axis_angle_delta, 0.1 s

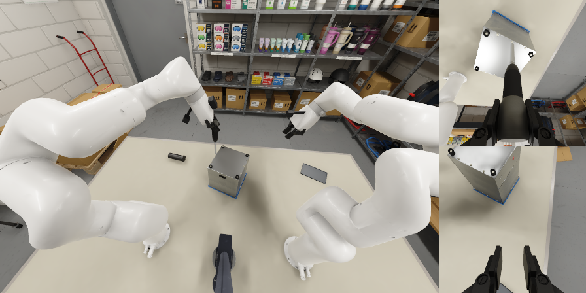R 537 -288 1058, -9 50 -86, 99 17 0, 30. L 422 88 1164, 7 -43 -90, 99 14 1, 34. Camera -81 9 1568, 68 8 -73, 11 -99 0

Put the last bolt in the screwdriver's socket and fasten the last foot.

right position: 0.0 0.0 0.0; rotation: 0.66 0.72 -0.20 0.1
left position: 0.0 0.0 -0.4; gripper: 2.0
